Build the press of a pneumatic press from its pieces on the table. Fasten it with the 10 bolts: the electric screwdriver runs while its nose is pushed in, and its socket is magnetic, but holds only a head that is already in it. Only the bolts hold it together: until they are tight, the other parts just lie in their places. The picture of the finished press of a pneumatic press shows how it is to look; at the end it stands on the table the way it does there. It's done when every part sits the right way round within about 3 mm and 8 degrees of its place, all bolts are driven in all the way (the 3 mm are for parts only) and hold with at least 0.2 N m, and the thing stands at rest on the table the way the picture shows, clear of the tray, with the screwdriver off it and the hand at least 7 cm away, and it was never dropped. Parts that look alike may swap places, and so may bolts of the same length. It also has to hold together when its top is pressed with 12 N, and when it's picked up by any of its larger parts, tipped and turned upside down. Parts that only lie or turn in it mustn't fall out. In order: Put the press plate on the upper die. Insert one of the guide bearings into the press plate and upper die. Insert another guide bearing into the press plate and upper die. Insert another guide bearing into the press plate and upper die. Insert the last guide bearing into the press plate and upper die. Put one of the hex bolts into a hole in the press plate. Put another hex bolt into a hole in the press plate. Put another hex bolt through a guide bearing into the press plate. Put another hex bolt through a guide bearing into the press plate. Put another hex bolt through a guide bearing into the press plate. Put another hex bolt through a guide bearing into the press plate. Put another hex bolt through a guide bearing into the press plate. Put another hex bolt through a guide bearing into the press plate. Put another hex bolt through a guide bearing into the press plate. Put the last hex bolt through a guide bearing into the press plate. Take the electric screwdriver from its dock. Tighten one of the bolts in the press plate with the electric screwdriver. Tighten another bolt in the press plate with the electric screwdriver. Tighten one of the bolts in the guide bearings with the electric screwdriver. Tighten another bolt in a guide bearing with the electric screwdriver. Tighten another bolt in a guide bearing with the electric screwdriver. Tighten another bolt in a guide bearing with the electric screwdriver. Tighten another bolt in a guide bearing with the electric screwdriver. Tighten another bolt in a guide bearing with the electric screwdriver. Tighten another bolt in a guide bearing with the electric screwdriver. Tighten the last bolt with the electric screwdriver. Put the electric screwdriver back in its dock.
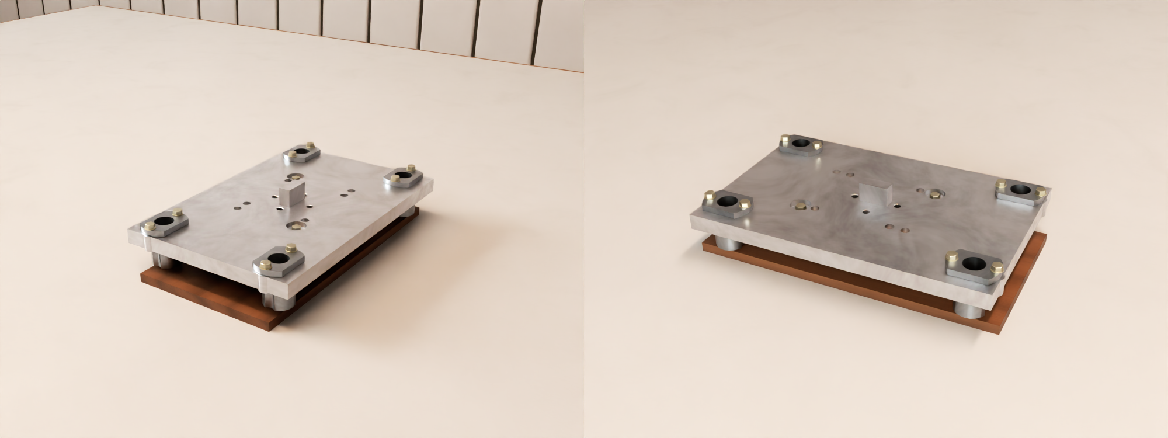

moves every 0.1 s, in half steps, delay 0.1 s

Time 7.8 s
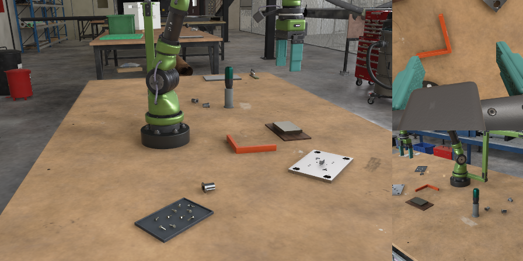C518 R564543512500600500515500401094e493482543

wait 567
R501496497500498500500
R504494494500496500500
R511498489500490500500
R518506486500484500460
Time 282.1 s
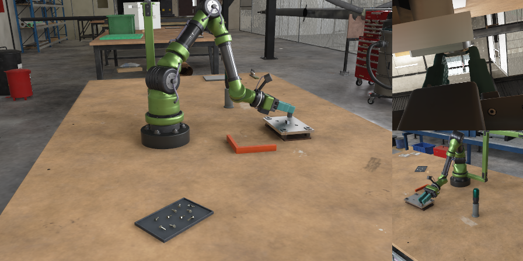C518 R589594591593532518481501598029e511503593

hold
hold
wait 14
R500502500
R500506500
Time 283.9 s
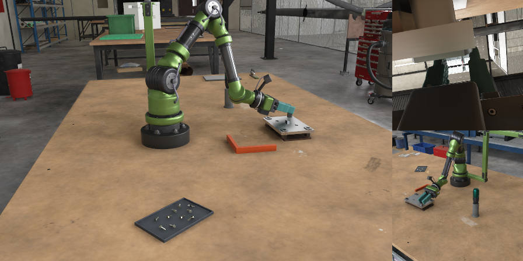C518 R589595591593532518481501598029e511503593

R500510500498500505500
R500512500497500514500
R500512500497502519500
R500514500495502521500
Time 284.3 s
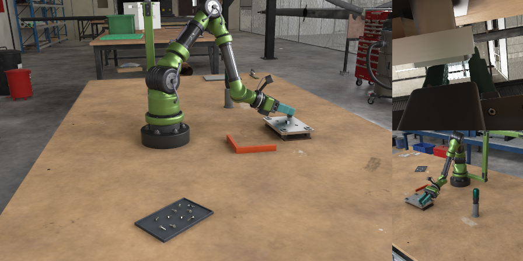C518 R590597591591538517481501598029e511503593

R500512500497500519500
R502508499497500514500
R502508499499500509500
R500508500
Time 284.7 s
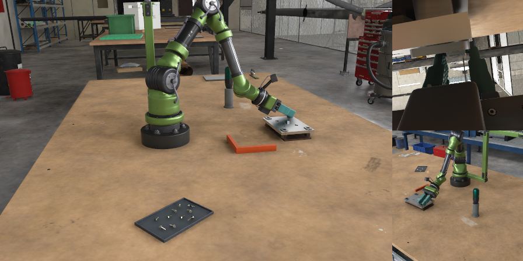C518 R590599591586549516481502598029e509500590

R500508500
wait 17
R500506500498500501515
R500506500498500501508
hold
hold
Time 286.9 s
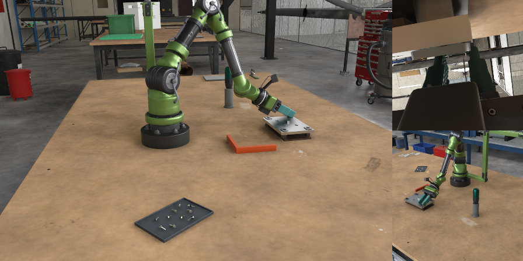C518 R590599591586549516481501598029e510500590

hold
hold
hold
hold
hold
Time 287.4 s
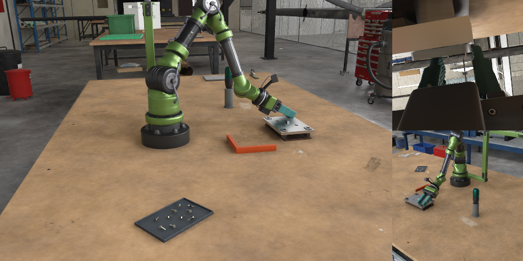C518 R590599591586549516481502598037e510500590

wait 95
R500502500
R500494500
R501484497
R497478488503502501500
R491478471509506505485
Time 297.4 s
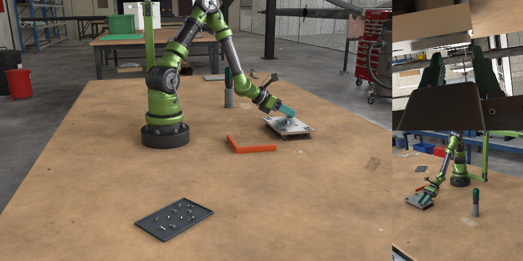C518 R590598591585549516481502598037e508499589

R485484452513508510500
R481488435518512512500
R475488420521516515500
R472490412523518519500
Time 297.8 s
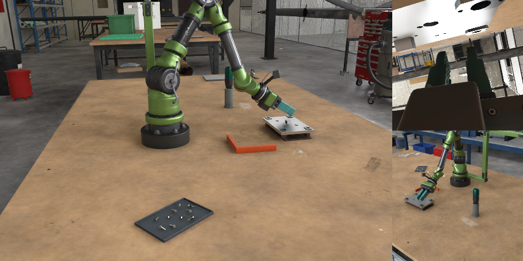C518 R587594581583554515488492599022e507493580

R469492411523518519500
R468494414522518517500
R472494417522518517500
R473496420520520518500
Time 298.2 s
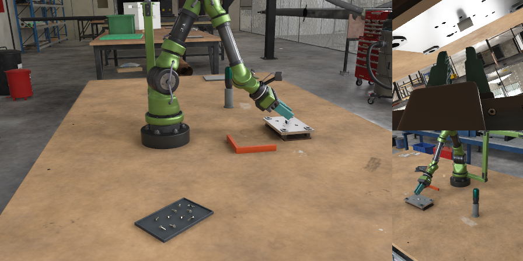C518 R580592561577562514503474597022e503486564

R473500425517520517500
R471500427517520517500
R471498427517520517500
R471496427517520515500
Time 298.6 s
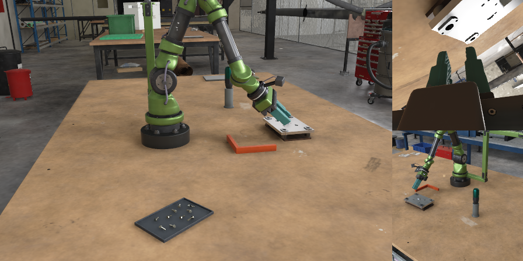C518 R575591546571569512519463591022e499483554

R469498426517520515500
R467500427517520515500
R466502430515520516500
R462504431515522518500
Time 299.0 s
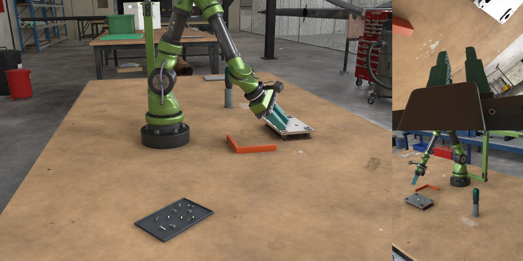C518 R568591528564576511539455580022e496483548

R461504429515524518500
R458504426515524516500
R454504421515526516500
R451504420515526518500
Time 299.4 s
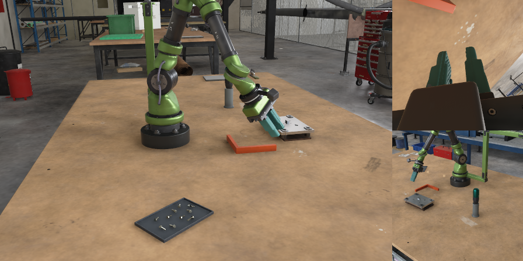C518 R559591512556582510558452566022e496483544

R452502422514528518500
R450502423514530518500
R451502420513530516500
R449502419511530517500
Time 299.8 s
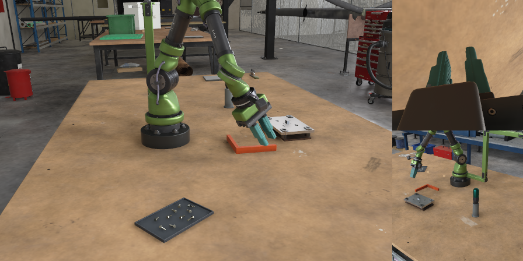C518 R549592495547588508576455547022e500485539

R448504422511530517500
R444508423511532517500
R440510423509532518500
R435508422509532518500
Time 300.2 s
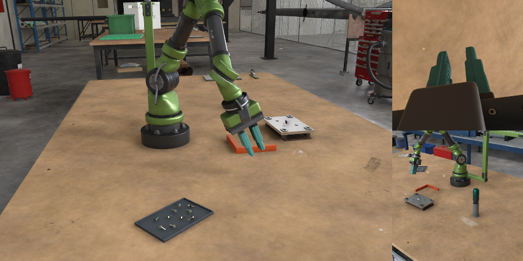C518 R537593477537593507590462524022e505489532

R434508421507532517500
R436508420507532517500
R441508420507532517500
R442510424504532516500
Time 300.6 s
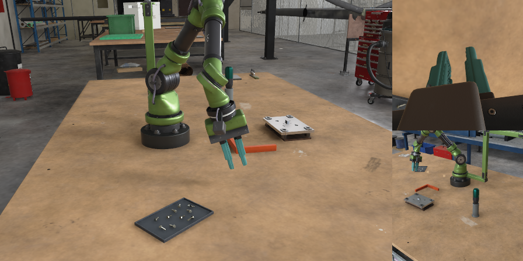C518 R525594462528596505596472502022e510496521

R437510428502534516500
R434510429502534516500
R434512429502532516500
R434514431501532514500
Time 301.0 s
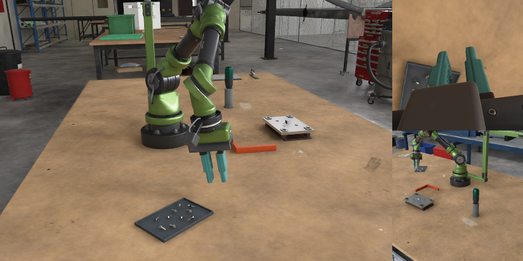C518 R511596445517599503596485476022e511505510

R436516437499530513500e504554451
R444518445498526512500e511560457
R454520454497522510500e507556463
R459518462499518509500e501548470
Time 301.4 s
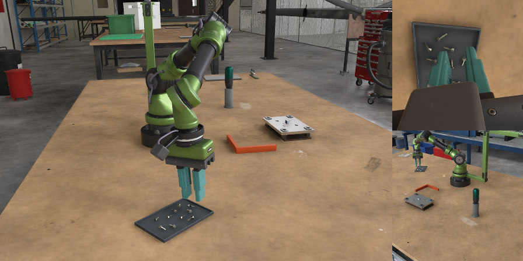C518 R496600429505600501588496453022e512516499

R467518472498514507500e501542476
R477518481498510505500e504536483
R486516491
R492512497498502501500e505518496
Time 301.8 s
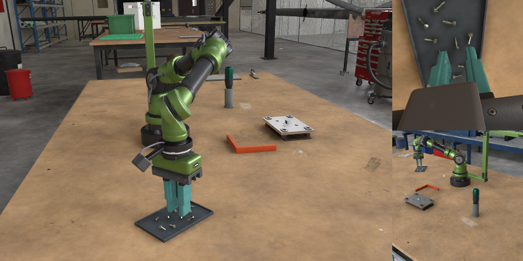C518 R489604423500600500582500443022e512526494

R497510499500502500500
hold
R500502500
hold
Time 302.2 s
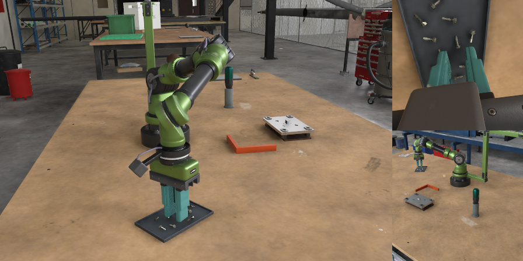C518 R488606422500600500581500442022e513528493

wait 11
R501502502500500500494
R501504502
R503506501
R503506501
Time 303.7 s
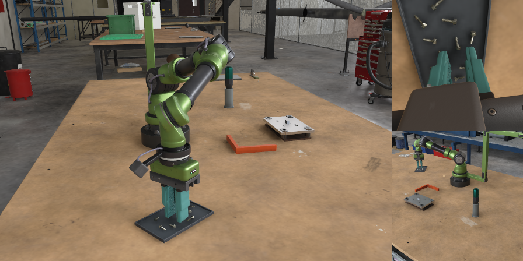C518 R488607422500600500581500442022e513528493

R502508499500500500494
R500508500500500500496
R500508500
R500506500
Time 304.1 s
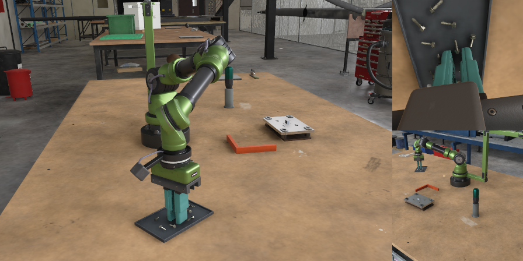C518 R488608423500600500581500442012e513529493

R500504500
hold
R501502502500500500496
hold
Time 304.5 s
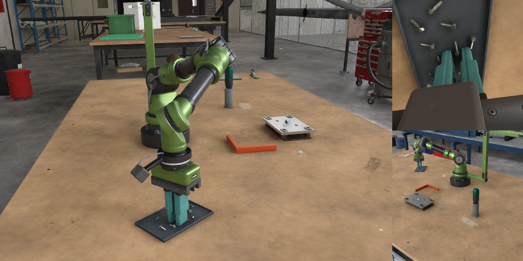C518 R488609423500600500581500442006e513530493

R500500500500500500497
hold
hold
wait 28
R501496502
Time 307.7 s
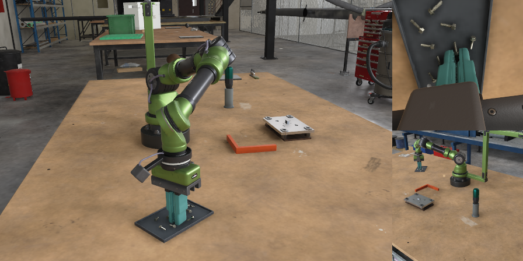C518 R488609423500600500581500442006e514530493

R501488502
R504478505502496499500
R508470510504492500500
R518468523506482500500
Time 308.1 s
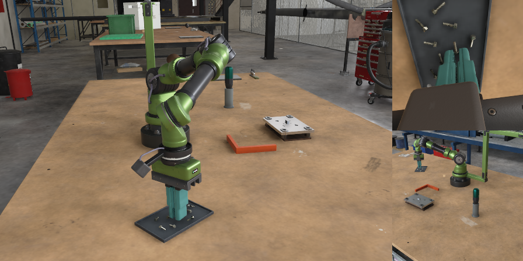C518 R489606424500600501583500444006e513528493

R530470538510472498500
R539472551515462494500
R545476560517456493500
R547480565519454493500
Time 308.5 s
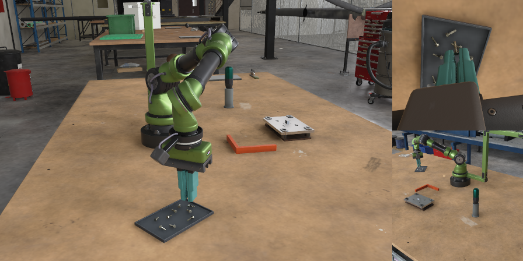C518 R496599433501600510593502464006e516522498

R547484565518452491500
R545486566519452488500
R545488570518452486500
R544488569518454485500
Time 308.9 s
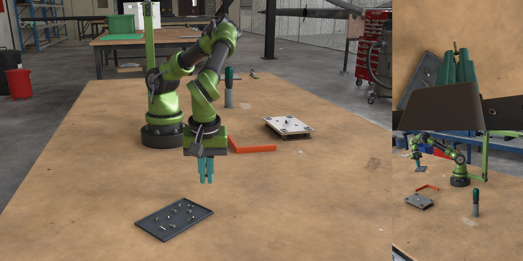C518 R506596447502597523600498500006e519516505

R543488565517454483500
R542488563519454482500
R546490563518456480500
R548492563517456478500
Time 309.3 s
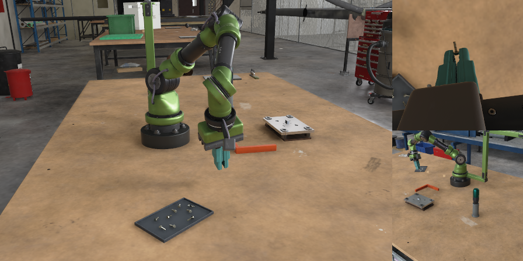C518 R515593462504593537592483534006e520511511

R548494563516456476500
R549494565516458476500
R550492566516458474500
R545492566517458472500
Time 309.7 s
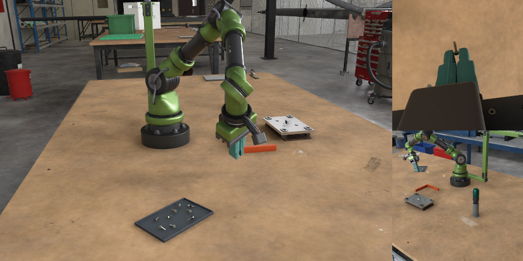C518 R526592476506587550572462558006e520507516

R545494566517460472500e505492517
R547494565516462470500
R547494565515462468500
R545496564515464466500
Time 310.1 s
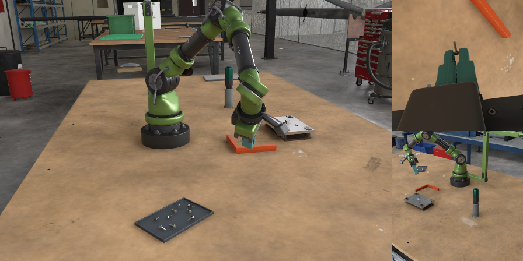C518 R536590491507579562541442570006e521505520

R541496566517464466500
R542496563516466464500
R545496560514468464500
R546496562515468462500
